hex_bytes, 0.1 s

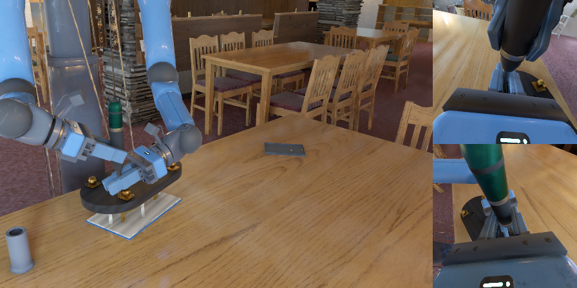R -208 357 796, 78 48 41, 46 1 -89, 30. L -223 434 783, -73 29 -62, -65 -1 76, 14. Base. Camera 573, 1 38 92, 100 -3 0

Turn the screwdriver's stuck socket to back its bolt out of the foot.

7FD80E8168057E883BFFF8027FD7FB81680D7E6FFF800800800
